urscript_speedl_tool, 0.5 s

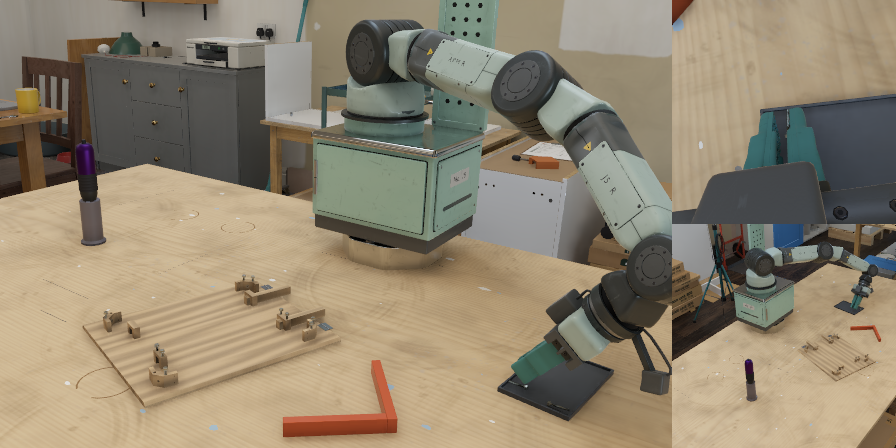R 255 448 759, -51 76 40, 62 0 79, 11. Camera 485, 1 33 95, 100 -2 0

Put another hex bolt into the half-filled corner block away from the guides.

speedl(in_tool([-0.010, 0.000, 0.012, 0.00, 0.03, 0.00]), a=5)
rq_move(225)
